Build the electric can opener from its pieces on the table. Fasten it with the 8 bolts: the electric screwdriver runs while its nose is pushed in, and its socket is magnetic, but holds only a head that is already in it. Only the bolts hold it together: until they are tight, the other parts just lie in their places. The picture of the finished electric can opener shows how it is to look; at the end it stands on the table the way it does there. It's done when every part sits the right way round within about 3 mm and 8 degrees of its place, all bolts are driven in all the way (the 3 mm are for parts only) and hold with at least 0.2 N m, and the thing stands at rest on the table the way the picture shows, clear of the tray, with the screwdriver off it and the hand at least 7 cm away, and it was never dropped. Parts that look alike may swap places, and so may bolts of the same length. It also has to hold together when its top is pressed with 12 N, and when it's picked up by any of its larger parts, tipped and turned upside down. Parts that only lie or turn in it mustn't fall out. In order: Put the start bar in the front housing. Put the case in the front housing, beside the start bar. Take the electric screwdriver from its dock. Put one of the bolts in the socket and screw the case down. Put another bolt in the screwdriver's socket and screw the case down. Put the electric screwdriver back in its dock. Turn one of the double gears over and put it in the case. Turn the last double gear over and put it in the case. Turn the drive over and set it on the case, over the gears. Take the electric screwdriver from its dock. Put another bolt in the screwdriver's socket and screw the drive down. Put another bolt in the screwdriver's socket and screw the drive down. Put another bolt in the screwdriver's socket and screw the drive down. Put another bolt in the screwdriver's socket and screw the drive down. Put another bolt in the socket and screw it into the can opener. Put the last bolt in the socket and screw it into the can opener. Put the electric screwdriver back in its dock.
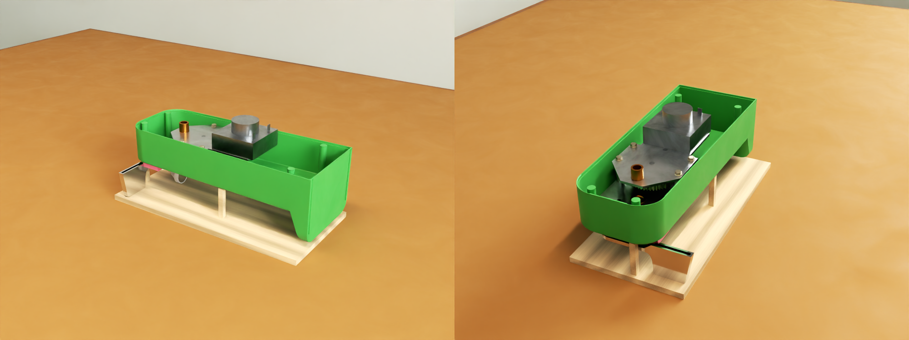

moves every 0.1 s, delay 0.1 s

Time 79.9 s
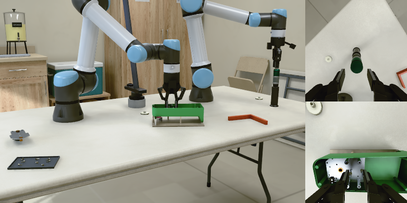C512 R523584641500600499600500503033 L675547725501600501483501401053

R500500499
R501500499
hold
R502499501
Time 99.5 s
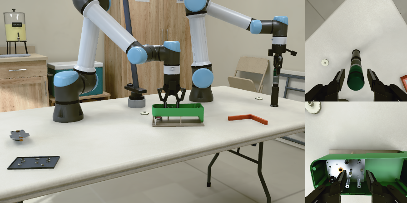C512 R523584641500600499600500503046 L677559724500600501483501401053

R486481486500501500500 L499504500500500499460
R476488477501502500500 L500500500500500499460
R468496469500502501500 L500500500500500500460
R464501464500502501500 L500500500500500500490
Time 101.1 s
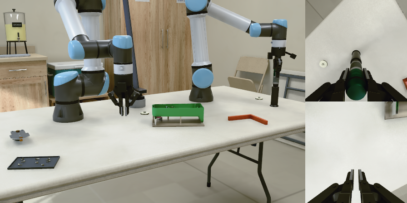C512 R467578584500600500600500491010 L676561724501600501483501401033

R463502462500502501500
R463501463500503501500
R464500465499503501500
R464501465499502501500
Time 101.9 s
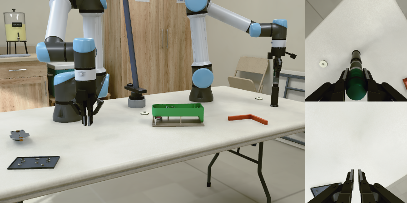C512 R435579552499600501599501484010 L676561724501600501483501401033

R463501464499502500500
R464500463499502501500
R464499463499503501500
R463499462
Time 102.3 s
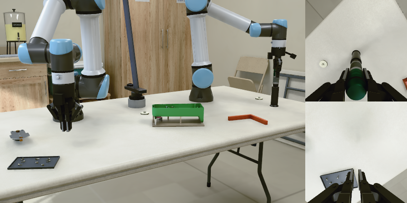C512 R419579536499600500598501480010 L676561724501600501483501401033

R464501462500502500500
R466502464500502500500
R468502467499502501500
R474500474499502501500
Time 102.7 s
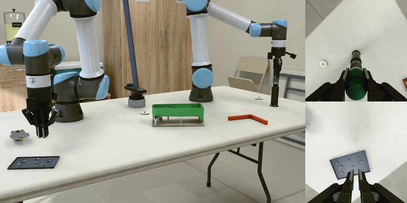C512 R404580519500600501597500477010 L676561724501600501483501401033

R483499482
R492499490
R497500496
hold
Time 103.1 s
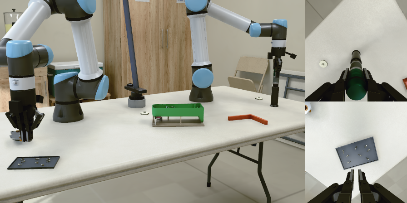C512 R397579513499600501597501476010 L676561724501600501483501401033

hold
hold
hold
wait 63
R500501500500496500500 L500494500
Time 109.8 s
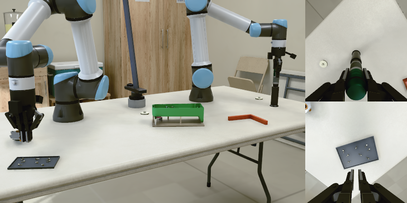C512 R397580513499600500597501476010 L676561724501600501483501401033

R500503500500489500500 L500483500
R499506500500481500500 L500470500
R497509500500472500500 L500460500
R496510500500466500500 L500455501
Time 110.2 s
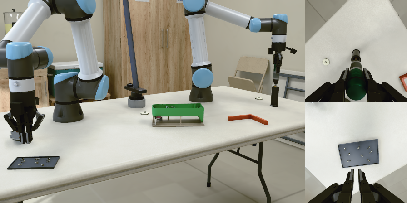C512 R397582513499600500600501503010 L676550724501600501483501401033

R497510500500464500500 L500453501
R497510500500465500500 L496456499500501501500
R497512501500465500500 L491459495500502501500
R497512502500464500500 L480469487500505500500
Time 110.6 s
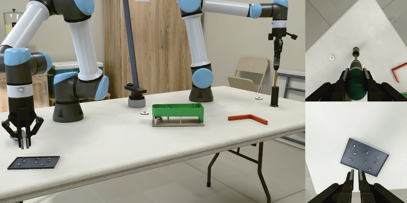C512 R395587513499600500584501555010 L674531723501600501482501402033

R498511501500464500500 L466485478500508500500
R498510500500465500500 L457496473500510500500
R497511501500464500500 L454500471500511500500
R497511501500465500500 L453500471500511501500
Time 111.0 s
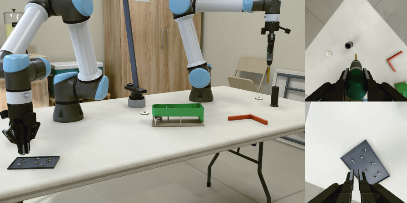C512 R394592513499600500542500591010 L657527712502600501468501405033

R497510501500468500500 L453500473500510501500
R498508501499472500500 L453500473499511501500
R498506500499479500500 L453500472499511500500
R499503500500488500500 L453500472500511500500
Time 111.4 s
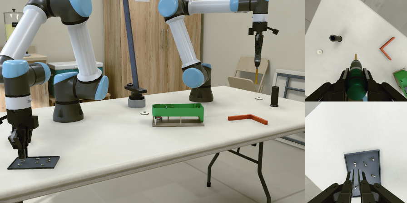C512 R393595513500600499502501600010 L637528700502600501453501412033

R499501500500495500500 L455499472500511501500
L454499472499511501500
L453499473499510501500
L453499473499510501500
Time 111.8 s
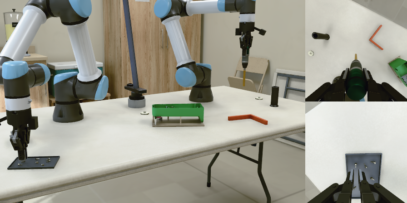C512 R393596514500600500497500600010 L617527688502600501440502420033

L453500473499511501500
L453501473499511501500
L454501472499511501500
L454500471500511501500
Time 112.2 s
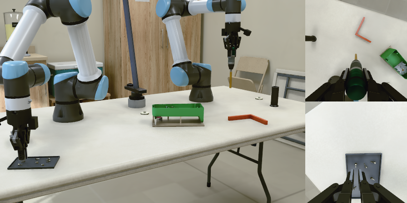C512 R393596513499600500497500600010 L596528676502600500427502431033

L454500473500511501500
L454499474499511501500
L453499473499511501500
L454498472499510501500
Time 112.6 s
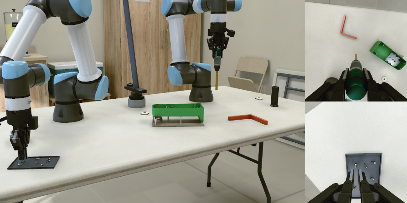C512 R393596513499600499497501600010 L576528664502600500417502444033

L454498472499510501500
L454498473499511501500
L454498473500511501500
L454499472500511501500
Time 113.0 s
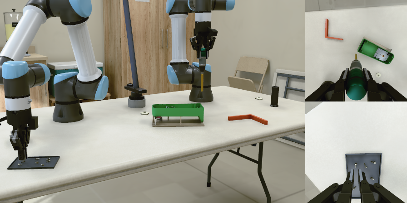C512 R393596513499600499497501600010 L556527652502600500409502458033

L454499472500511501500
L453499471499510501500
L452499470499510501500
L453500471500511501500
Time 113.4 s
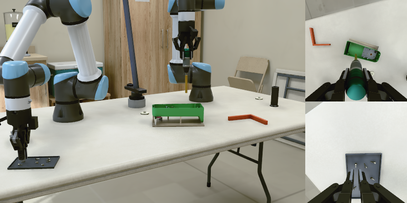C512 R393596513499600499497501600010 L535527639502600499404502473033

L454500472500511501500
L455499473499511501500
L455498473499511501500
L454498473500510501500
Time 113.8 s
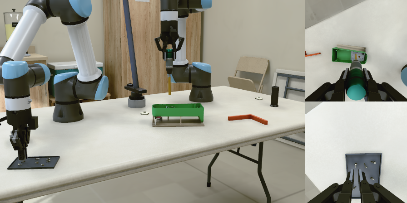C512 R393596513499600499497501600010 L515526627502600499401501490033

L452500471500510501500
L451500471499511501500
L452500471499511500500
L453499471499511500500
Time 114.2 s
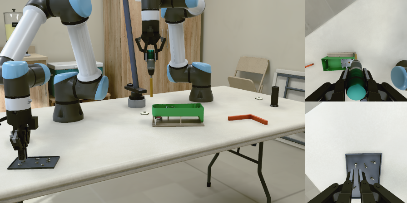C512 R393596513499600499497501600010 L494526615501600499400502506033

L455500473500511501500
L457500475500510501500
L458502474500509501500
L468507479500507501500
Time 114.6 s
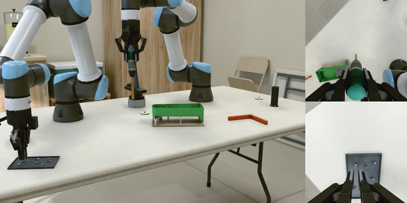C512 R393596513499600499497501600010 L475526603501600499402501521033

L481514489500504500500
L493513496499502500500
R500500500
hold
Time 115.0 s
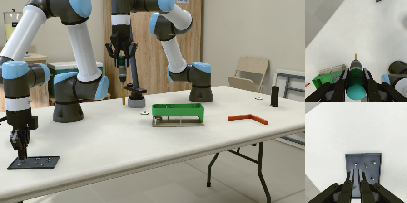C512 R393596513500600499497501600010 L469531600501600498403501526033

hold
L500500500
hold
hold
hold
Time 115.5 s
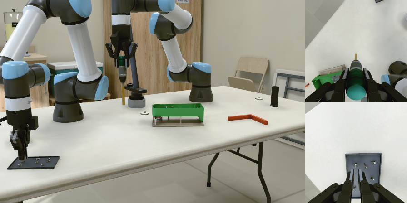C512 R393596514500600499497501600010 L470531600501600498403501525033

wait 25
R500504500500501500500
R500508499
R500509499
R500507500
R500506500
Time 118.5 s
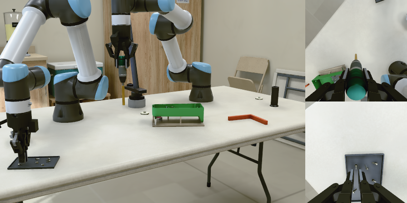C512 R393599513500600500498500600010 L470531600501600498403501525033

R500504500
R500503500
hold
R500502500
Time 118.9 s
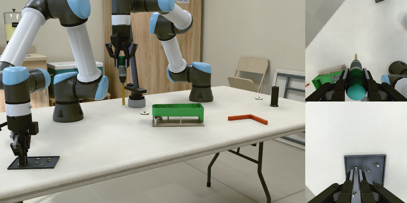C512 R393600513500600499498500600010 L470531600501600498403501525033

hold
R500502501
hold
hold
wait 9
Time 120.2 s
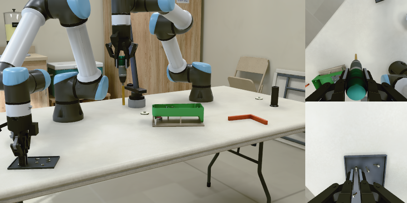C512 R393601513500600499498501600010 L470531600501600498403501525033

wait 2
R500500501
R500499501
R500499500
R500499500500500501497
hold
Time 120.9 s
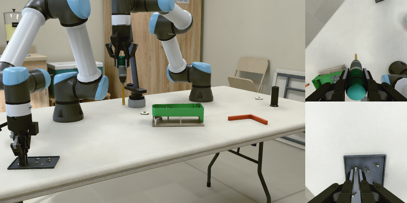C512 R393600513499600499498500600008 L470531600501600498403501525033

R500500500500500500500
hold
hold
hold
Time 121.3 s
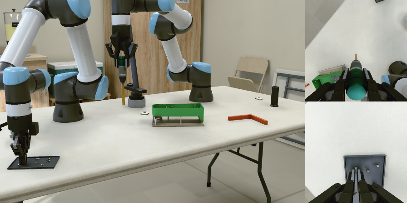C512 R393600513499600500498500600004 L470531600501600498403501525033

R499500500
R498500500
R498500500
R499501500
R499501500
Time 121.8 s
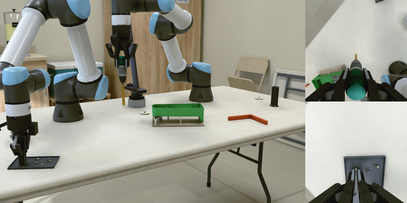C512 R392600513499600499498500600004 L470531600501600498403501525033

hold
hold
hold
hold
hold
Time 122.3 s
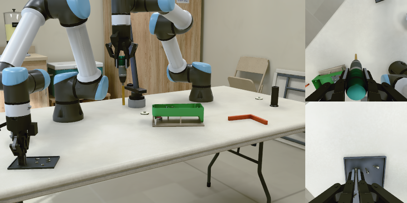C512 R392601513499600500498500600004 L470531600501600498403501525033

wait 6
R500500500500500500495
hold
hold
hold
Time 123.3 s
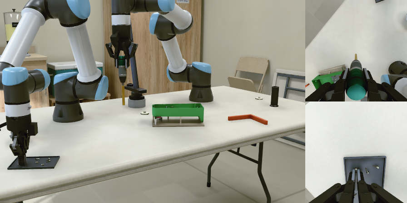C512 R392601513499600500498500600002 L470531600501600498403501525033

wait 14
R500499500
R500490500
R502480502501502499500
R509478511505509495500
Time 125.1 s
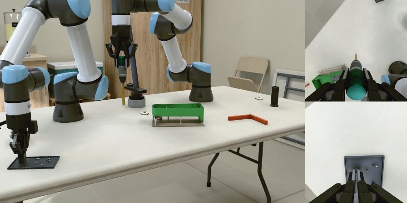C512 R393596514499600500500500600002 L470531600501600498403501525033

R518482522510516491500
R525488531514523489500
R530493538517527488500
R531496539519528488500
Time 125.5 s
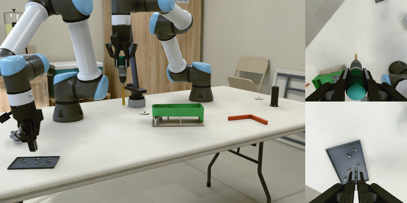C512 R402591526516598515529481594002 L470531600501600498403501525033

R530495537520529489500
R529495536522528490500
R529494535523527491500
R528493534524527492500
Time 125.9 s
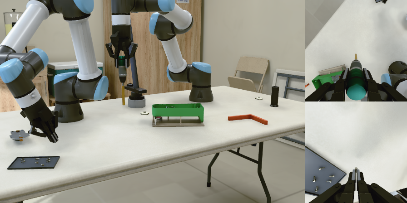C512 R415589542539586532559450564002 L470531600501600498403501525033

R527493535525527493500
R527495535526525494500
R527495535527525495500
R527495534527524496500
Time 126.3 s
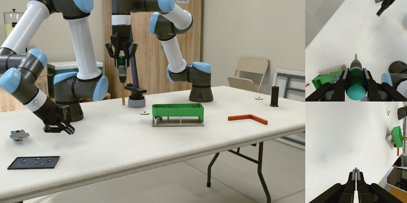C512 R427586557560569542570430514002 L470531600501600498403501525033

R526495533527523496500
R525496533529522497500
R525496533530521497500
R526496532530520498500
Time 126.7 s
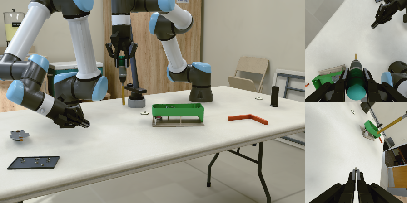C512 R438584572576548543564433462002 L470531600501600498403501525033

R527496532531520498500
R525496531531518498500
R524496531531517498500
R525496531532517499500
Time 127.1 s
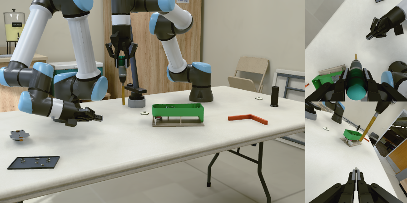C512 R449583586589527538546460420002 L470531600501600498403501525033

R525495529531515499500
R528496527527512498500
R530497523520509498500
R527498516511505499500
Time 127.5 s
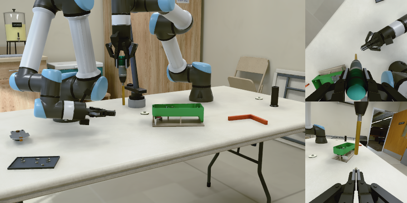C512 R461581598595512528529496404002 L470531600501600498403501525033

R522498510504502500500 L501499500
R512499504
L500499500
R500500500500500500500
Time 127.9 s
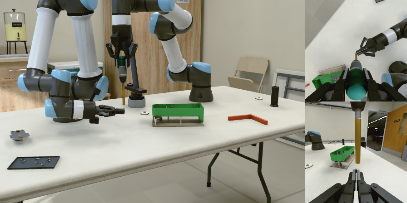C512 R467581600596511527527499404002 L470531600501600498403501525033

hold
hold
L500499500
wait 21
L500501501
L500502502
L500501503
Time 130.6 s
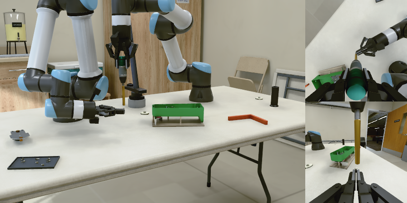C512 R467581601596511527527499404002 L470532600501600498403501525033

L500501502
hold
R500499500
hold
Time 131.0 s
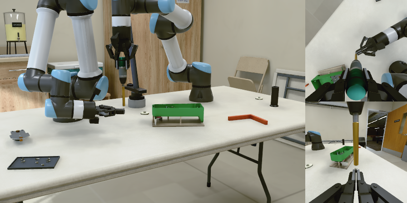C512 R467580601596511527527500404002 L470532601501600498403501525033

hold
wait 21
R500500500500500501500
R500501500499500504500 L500500500
R500501500498500505500
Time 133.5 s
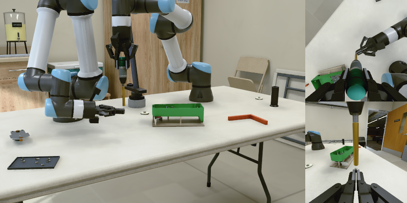C512 R467581601595513527527500404002 L470532601501600498403501525033

L500500500
hold
hold
hold
hold
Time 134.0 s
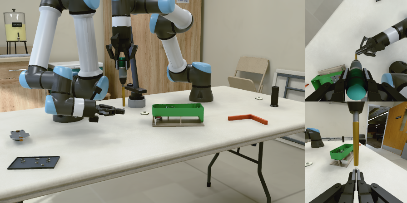C512 R467581600595516527527499404002 L470533601501600498403501525033

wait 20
L500500500
L500502500
L500503500
L500503500
L500503500
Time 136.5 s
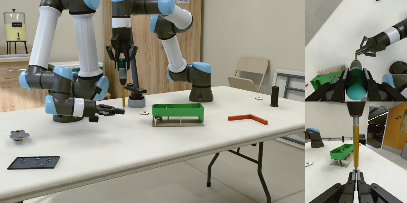C512 R467581600595516527527499404002 L470534601501600498403501525033

L500502500
L500501500
L500502500
L500504500
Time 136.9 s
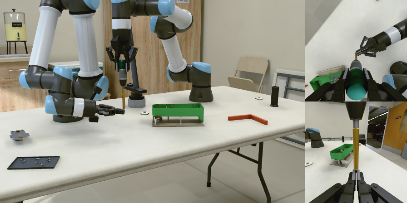C512 R467581600595516527527499404002 L470535601501600498403501525033

R500499500 L500506500
hold
L500502500
L500500500
